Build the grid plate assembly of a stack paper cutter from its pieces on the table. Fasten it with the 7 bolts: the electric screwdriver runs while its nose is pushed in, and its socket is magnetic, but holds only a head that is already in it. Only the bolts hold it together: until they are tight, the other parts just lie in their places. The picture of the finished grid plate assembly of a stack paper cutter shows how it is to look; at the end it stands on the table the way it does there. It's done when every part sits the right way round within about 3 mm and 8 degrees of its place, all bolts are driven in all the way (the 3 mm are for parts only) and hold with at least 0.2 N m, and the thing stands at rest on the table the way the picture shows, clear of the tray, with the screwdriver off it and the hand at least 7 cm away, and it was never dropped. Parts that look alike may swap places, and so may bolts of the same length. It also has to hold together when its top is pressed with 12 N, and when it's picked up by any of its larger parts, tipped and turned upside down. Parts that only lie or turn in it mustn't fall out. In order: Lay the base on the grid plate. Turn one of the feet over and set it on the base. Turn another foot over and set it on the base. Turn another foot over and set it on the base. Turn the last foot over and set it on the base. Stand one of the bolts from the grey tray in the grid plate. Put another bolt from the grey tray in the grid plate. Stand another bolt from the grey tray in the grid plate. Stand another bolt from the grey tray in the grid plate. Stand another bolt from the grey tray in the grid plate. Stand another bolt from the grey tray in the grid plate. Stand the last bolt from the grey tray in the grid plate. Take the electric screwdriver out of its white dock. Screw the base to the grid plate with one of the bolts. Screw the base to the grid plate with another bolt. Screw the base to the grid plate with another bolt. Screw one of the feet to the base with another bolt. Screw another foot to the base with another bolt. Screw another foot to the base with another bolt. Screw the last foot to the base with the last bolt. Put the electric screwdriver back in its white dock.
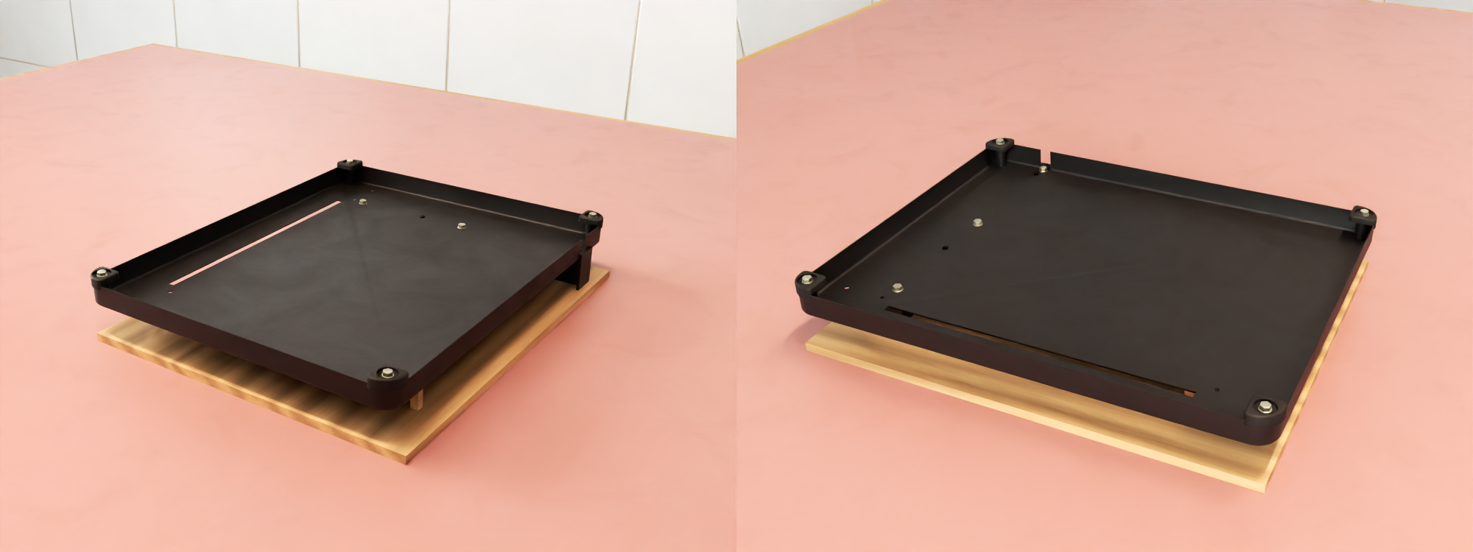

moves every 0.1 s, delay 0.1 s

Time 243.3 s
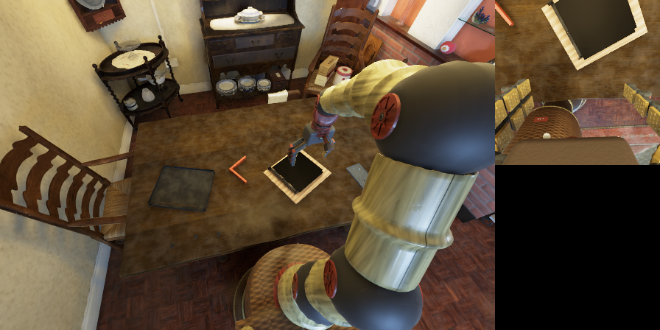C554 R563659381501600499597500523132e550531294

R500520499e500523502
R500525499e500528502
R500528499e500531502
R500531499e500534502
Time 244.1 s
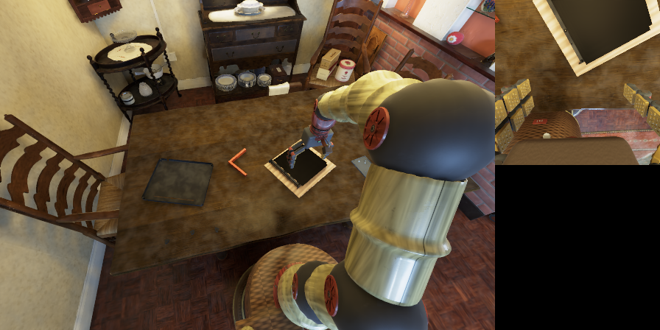C554 R563663381501600499597500523132e550537294

R500536498e500539501
R500535499e500537501
R500532499e500534501
R500529499e500531502
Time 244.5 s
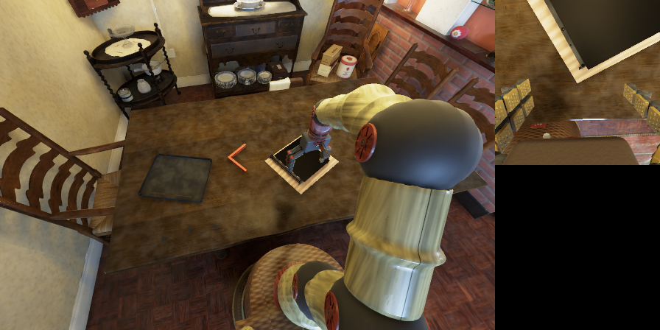C554 R563669381501600499597500523132e550541295

R500524499e500527501
R500520499e500523502
R500515499e500517502
R500509499
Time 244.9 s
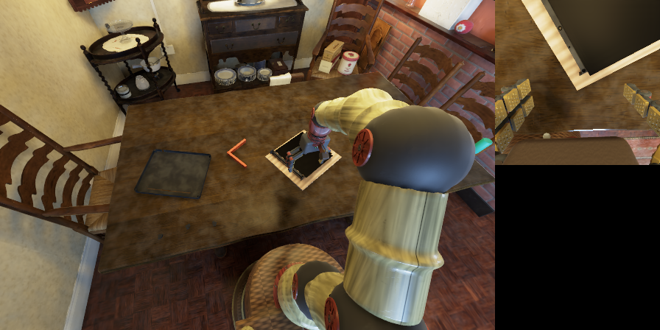C554 R563671381501600499597500523132e550543294

R500504499
hold
hold
hold
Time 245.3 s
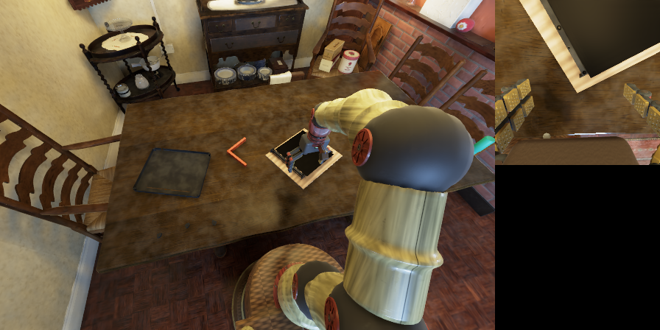C554 R563671381501600499597500523132e550543295

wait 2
R497499500500499500460
R490499501500496500460
R477499504500493500460
R462499509500489500500
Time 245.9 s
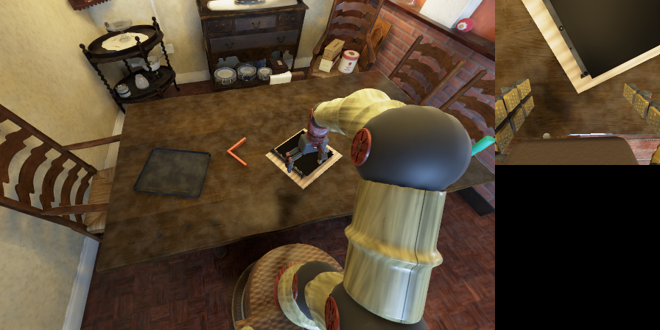C554 R561672381501600499597500525132e549543295

R451499513500485500460
R447499516500483500460
R446500516500483501460
R445499516501483501460
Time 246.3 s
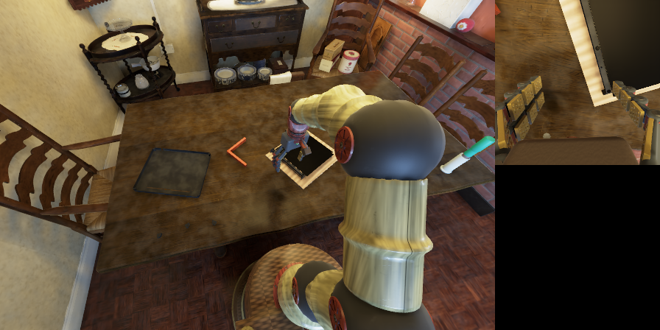C554 R543672386502600499590499543102e544544299

R445499515501484501460
R445497515501484501460
R445498515500484502460
R445498515500485502460
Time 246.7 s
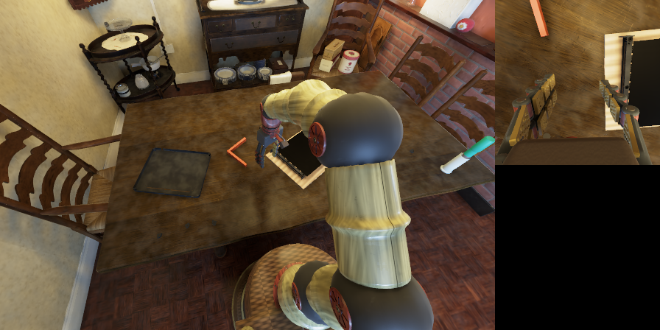C554 R520672392502600500578498562065e537546305

R446499515500485502464
R445499515501486501500
R446499514501486501500
R446497513501487501500
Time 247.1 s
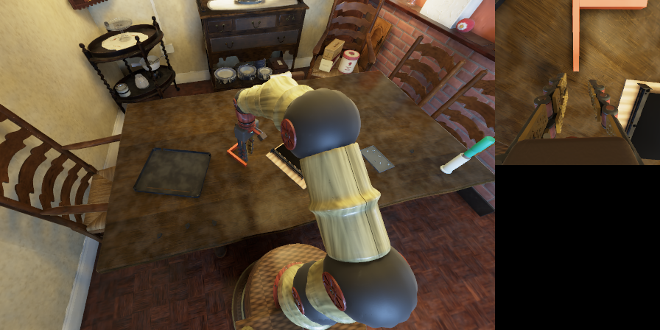C554 R498672398502600499563499577029e528550312

R448497512500487501500
R447496512500487501500
R446498512500488502500
R445499513501488502500
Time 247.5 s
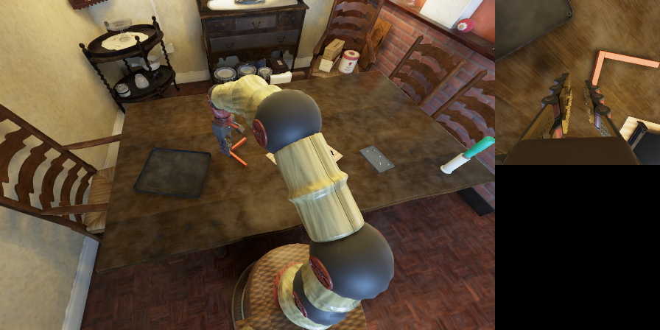C554 R475671403502600499548499588020e518555319

R446501513501489501500
R448501513500489501500
R449500514500490501500
R449498516501490501500
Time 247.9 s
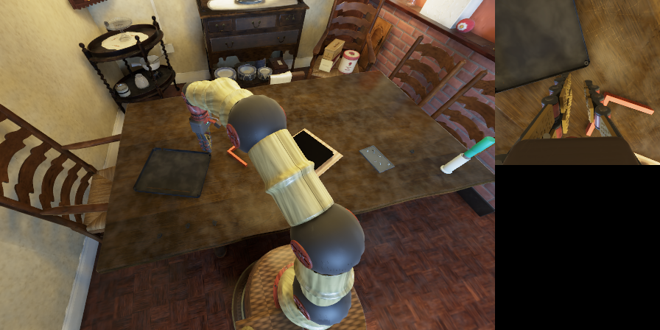C554 R453672409502600500533500594020e506563326

R448499516501490501500
R447503515500490501500
R450512514500491501500
R457522512501493501500
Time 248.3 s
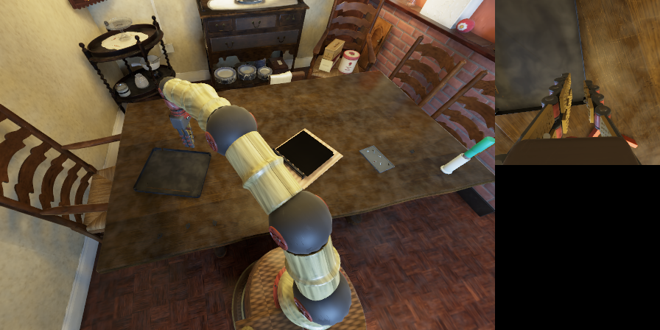C554 R434672414502600500521500598020e493575334

R468526509501495501500
R480522505501497502500
R491513502501498502500
R499504500
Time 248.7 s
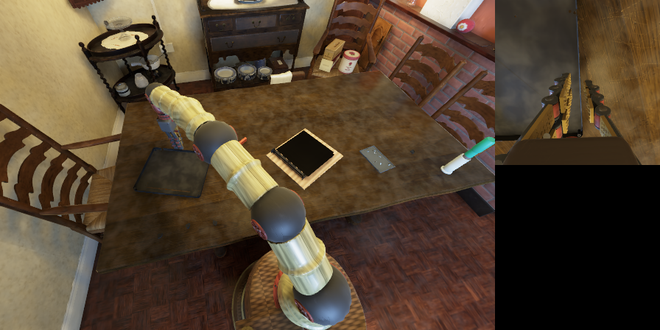C554 R417682419502600499511500599020e484591339

hold
hold
R501499499
hold
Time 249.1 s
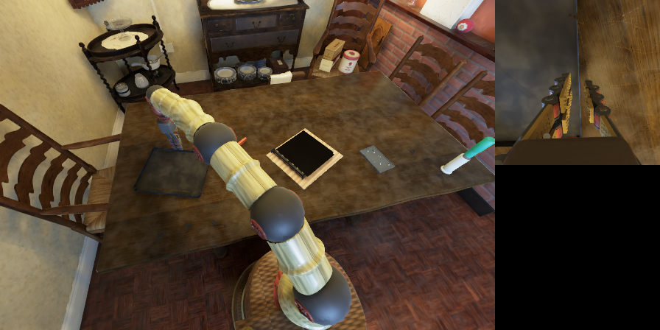C554 R416684419501600500510500599020e483591339

hold
hold
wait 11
R502499499
R503502500
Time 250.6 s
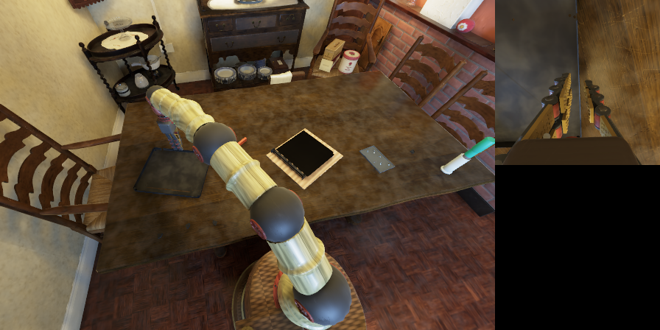C554 R416684419501600500511500599020e483591339

R503508500
R503513501e497520506
R503514501
R503511500
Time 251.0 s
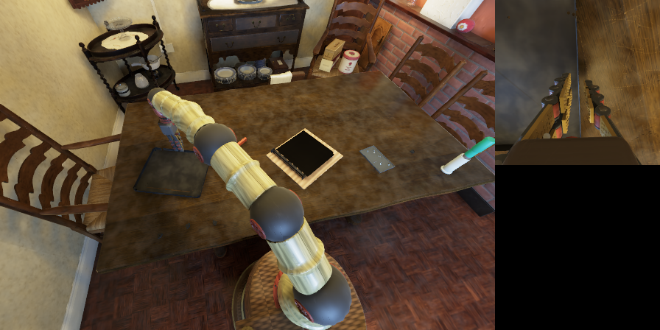C554 R416687419501600500511500599020e483593340

R502504500
R502501499
hold
hold
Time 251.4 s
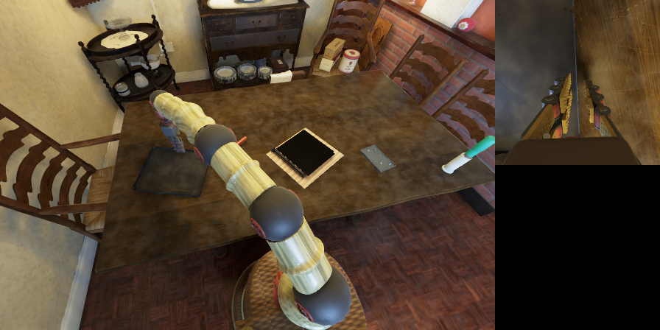C554 R417689420501600500511500599020e483594340

hold
R502499498
R502501498
R502502498
R501502499
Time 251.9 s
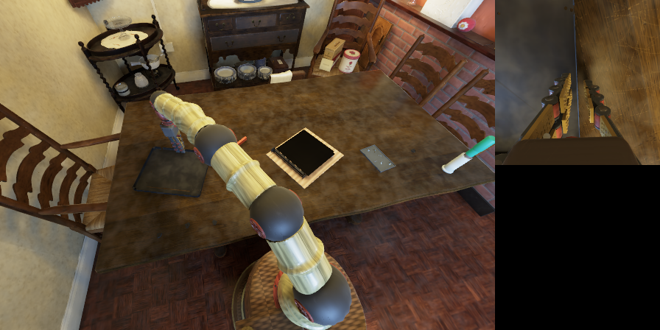C554 R417690420501600500511500599020e483594340

R501502499
R501501499
R502501499
R502501499
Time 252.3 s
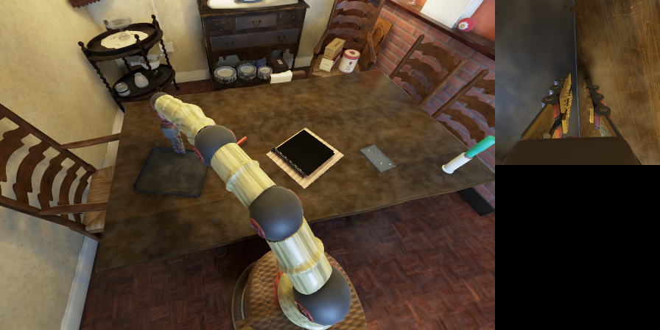C554 R417692420501600500511500599020e483595340

R501501499
R501501499
R501498499
hold
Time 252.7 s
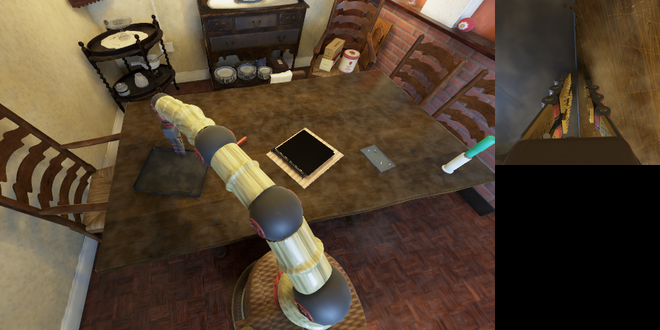C554 R417693420501600500510500599020e483595341

hold
hold
hold
hold
hold
R502499499
hold
R502500499
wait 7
R502500499500500500480
R502501499
R502502499
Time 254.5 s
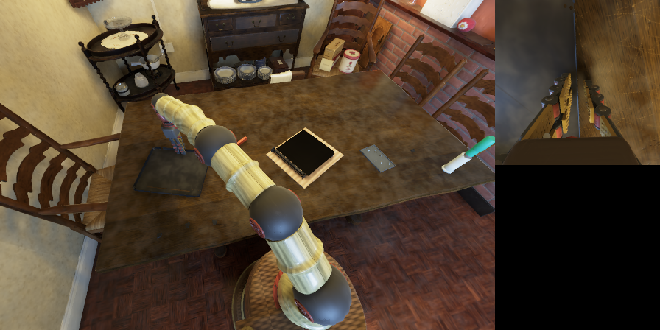C554 R417693420501600500511500599020e483595341

hold
hold
hold
R501500499
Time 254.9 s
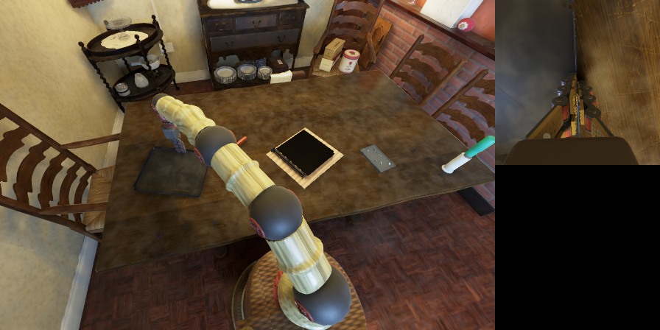C554 R417693420501600500511500599001e483596341

hold
hold
hold
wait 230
R501497499502500500500
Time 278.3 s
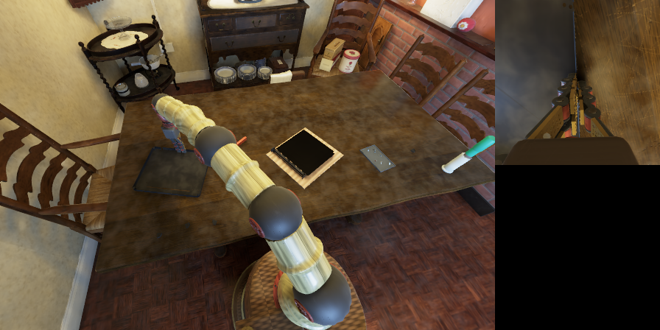C554 R417693420501600500511500599000e483596341

R501492498504500500500
R501483496507500499500
R500471494511500499500
R500462490514500498500
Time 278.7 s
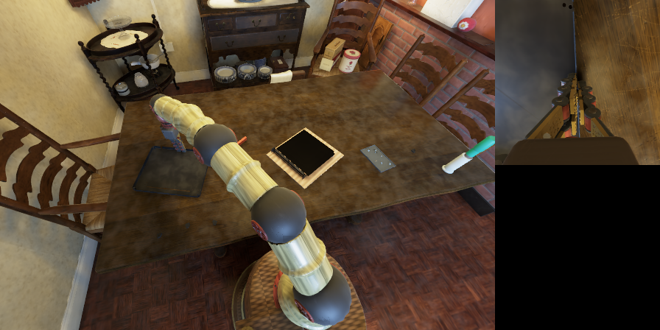C554 R418692419501600504511496599000e484592338

R499457487515500498500
R499457485516500498500
R499458485516500498500
R498461485516500498500
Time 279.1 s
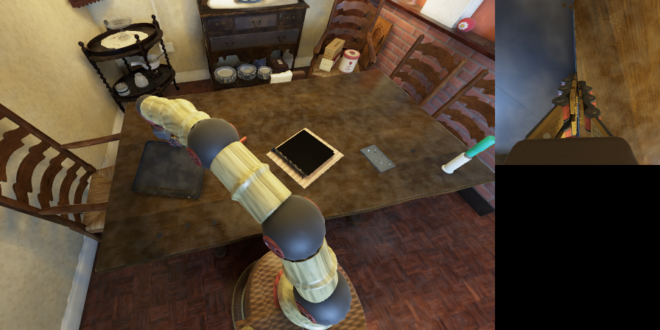C554 R417675415503596528510472595000e486576326

R498462485515500498500
R498463483515500498500
R499463480515500498500
R499465476514500498500
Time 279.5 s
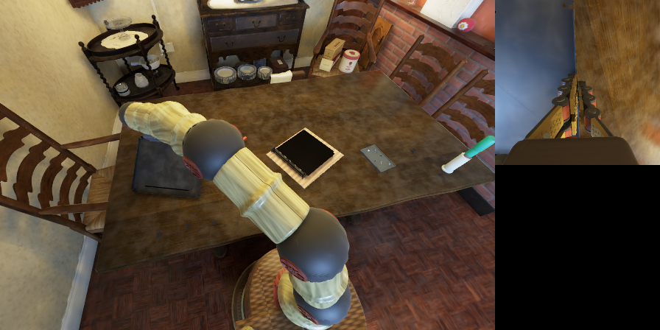C554 R416661409505587549509451587000e489565313

R498467473513500498500
R498469472512500498500
R499470471512500499500
R500468474510500499500
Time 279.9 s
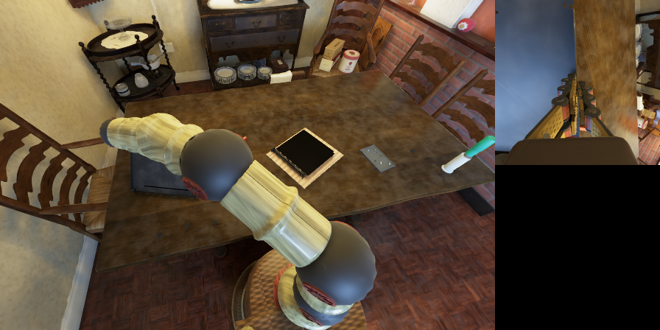C554 R415649399507575566508434575001e492558301

R501466478507501499500
R500463485503501499500
R500464491
R501467497500500500500
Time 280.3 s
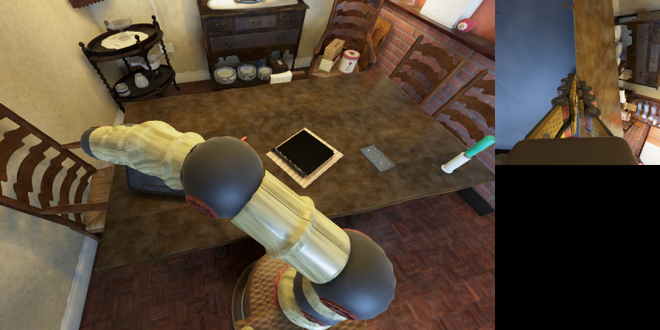C554 R414636391508568573507426567001e496554293

R501474499
R501484498
hold
R501496499
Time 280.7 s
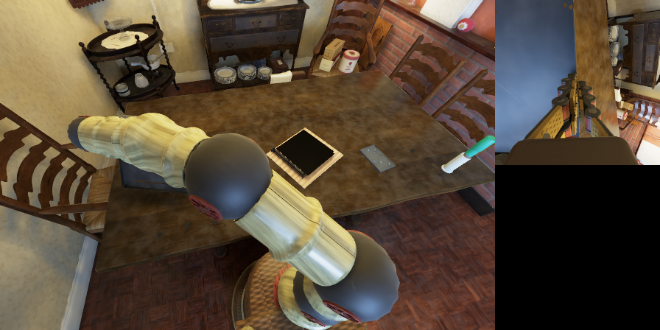C554 R414628391508567574507426567000e498551291

hold
R502496499498500500500
hold
hold
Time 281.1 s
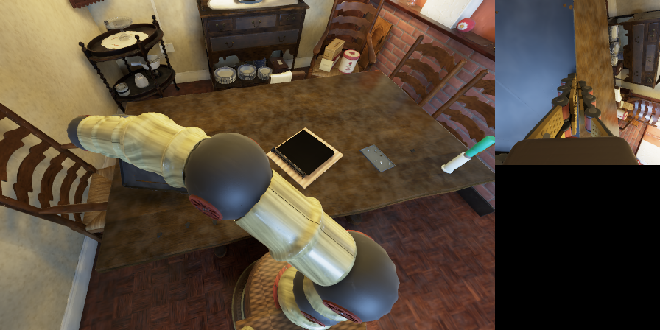C554 R414628391508568573507426567000e498550291

B500499500
B500494500
B500484500
B500472500
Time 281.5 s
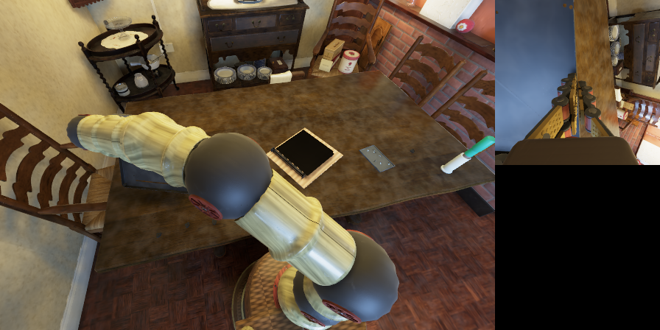C554 R415628391509568573507426567000e498550291

B500461499
B500451499
B500443499
B500437500
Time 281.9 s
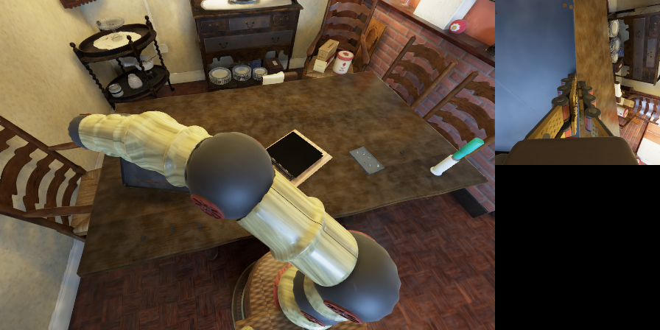C554 R415628391509568573507426567000e496550290

B500432499
B500429499
B500428499
B500430499
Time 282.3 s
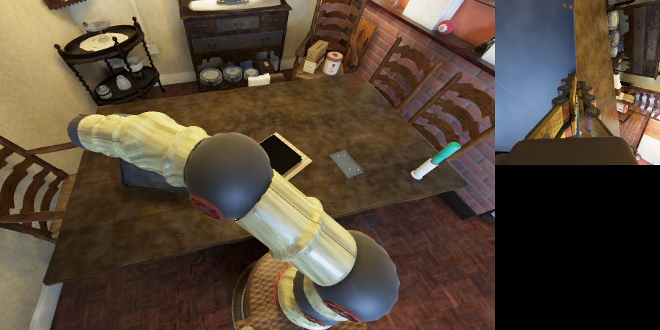C554 R415628391509568573507426567000e495550290

B500434499
B500439499
B500446499
B500455499
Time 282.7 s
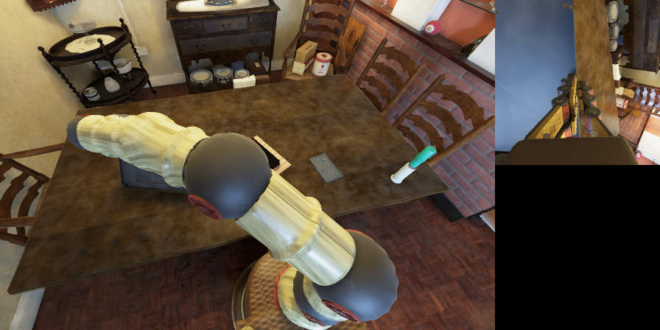C554 R414628391508568573507426567000e497551291

B500465500
B500476500
B500487500
hold
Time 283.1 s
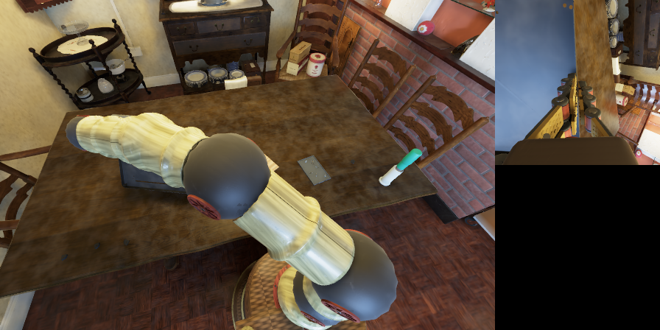C554 R413628391508568573507426567000e496551291

hold
hold
hold
hold
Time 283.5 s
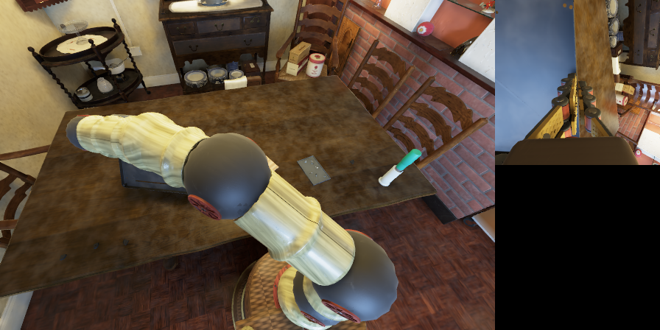C554 R414628391509568573507426567000e498551291

hold
hold
hold
hold
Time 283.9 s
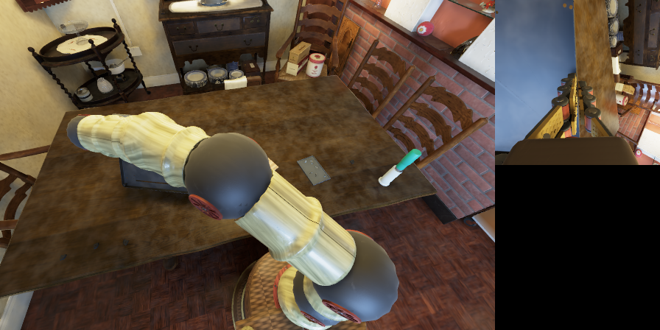C554 R414628391509568573507426567001e498550291

hold
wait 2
R501496499e497508502
Re498513501
Re498516501
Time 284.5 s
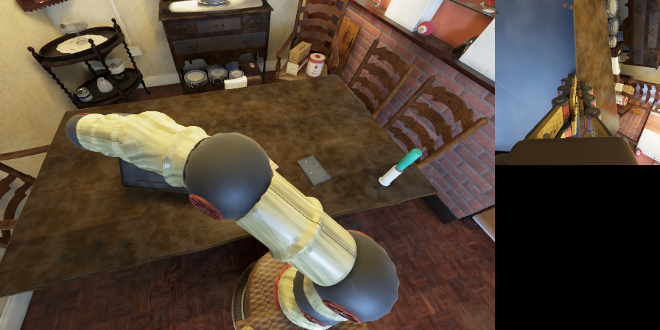C554 R414626391508568573507426567001e498549291

Re499515501
Re498515501
R502497499
Re497512502
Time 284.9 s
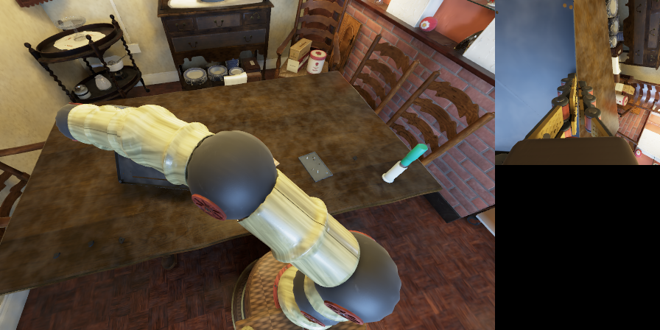C554 R414620391509568573507426567000e499548290

hold
hold
hold
R501497498
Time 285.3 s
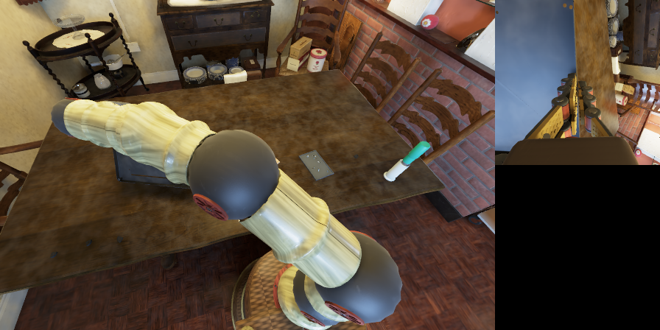C554 R414617391509568573507426567001e500548290

hold
hold
hold
hold
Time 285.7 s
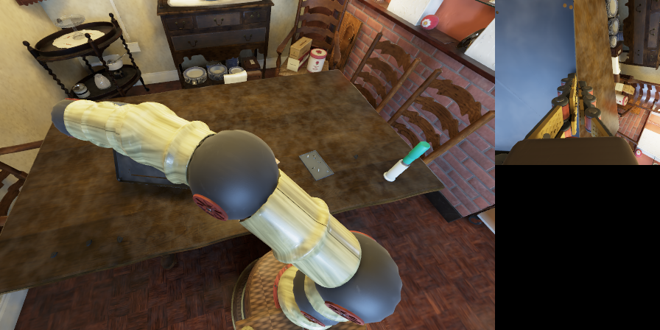C554 R414617391509568573507426567001e500548290

hold
hold
hold
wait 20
R502493498
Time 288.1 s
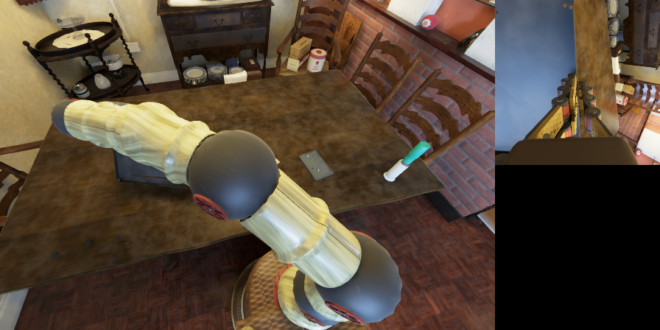C554 R414617391509568573507426567001e500548290

R503487498499499500500
R507477498499497501500
R512468498499495501500
R519463499498493500500
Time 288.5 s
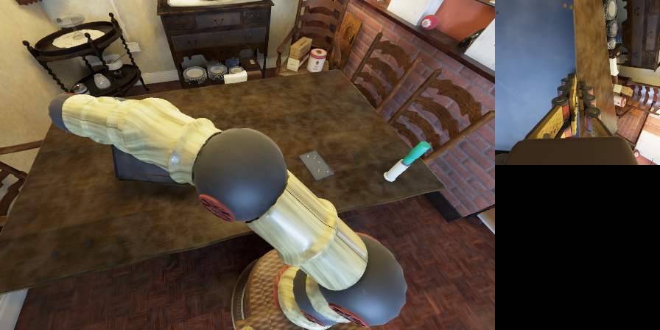C554 R416612391506568573505426567001e502546289

R526463502498491500500
R534471505499489500500
R541479509499487500500
R546488509499486500500
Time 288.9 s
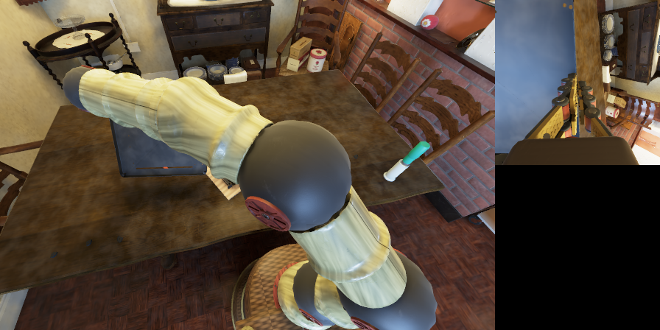C554 R426600392495568573495427568000e515539284

R548495509499486500500
R549499507499486499500
R549498506499486499500
R548496506499486499500
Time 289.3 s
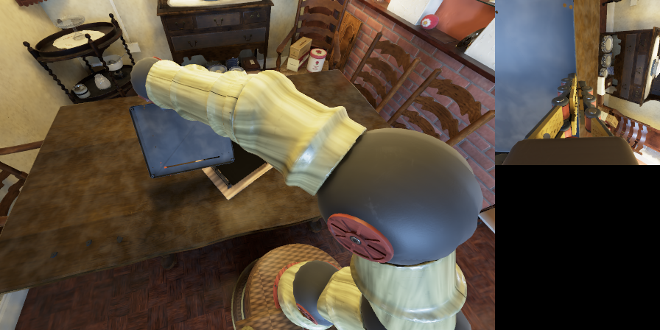C554 R445599396479568571481427565001e533534277

R547497506498486499500
R544499506498487499500
R541503506499487499500
R538508505500488498500
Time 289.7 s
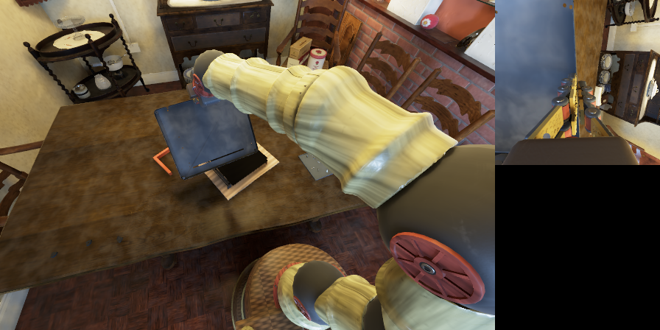C554 R462600399465568564469427561000e542531269

R536515506500489498500
R533522505499490498500
R529529503499492499500
R523529501500494499500
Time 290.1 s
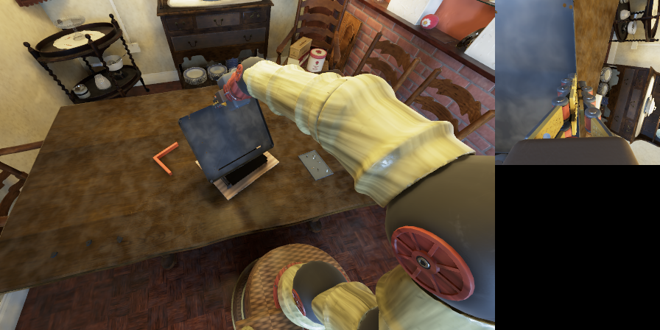C554 R476608402456569558459427555000e544532268

R515524499
R509515499499498498500
R505506499
hold
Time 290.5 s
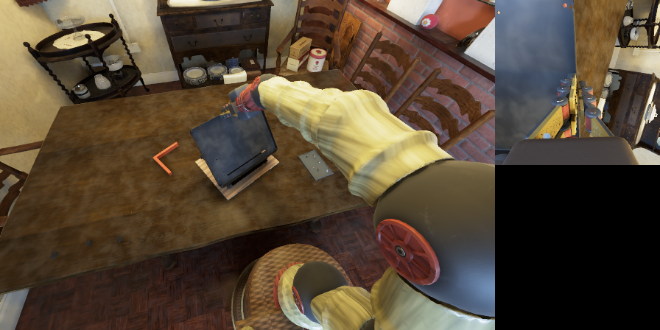C554 R481617402454569556456427552001e544535269

R502498499
hold
R501498499500500500500
hold
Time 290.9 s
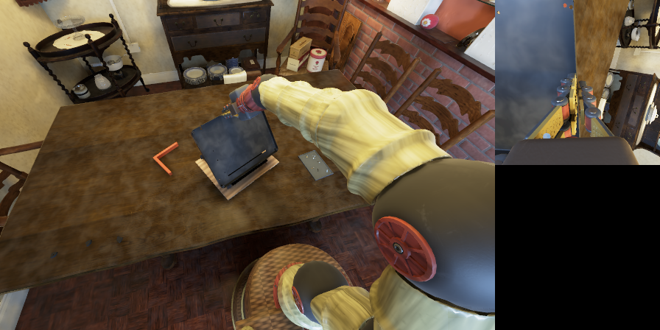C554 R481618403454569556456427552001e544536270

hold
R502497498499499499500
hold
R502497499
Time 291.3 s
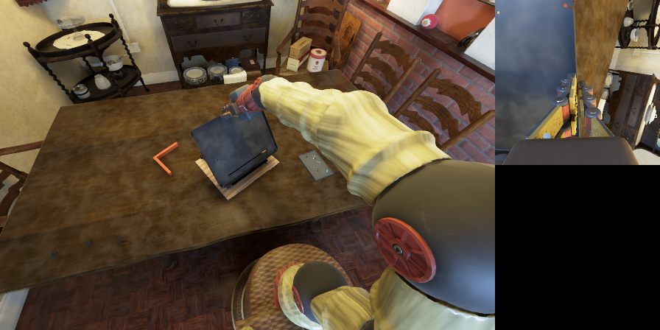C554 R481618402453568556455427552001e544536269

hold
hold
hold
hold
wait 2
